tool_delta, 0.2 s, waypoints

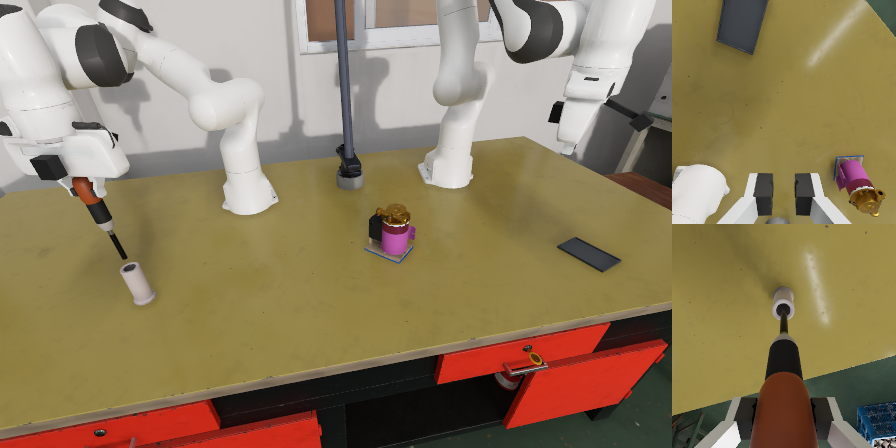R -477 272 541, 1 100 -1, 99 -1 -17, 34. L 483 271 663, 0 100 0, -65 0 -76, 14. Camera 563, -2 56 83, 100 4 0

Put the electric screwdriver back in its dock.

R500500508500500500494 L500500500
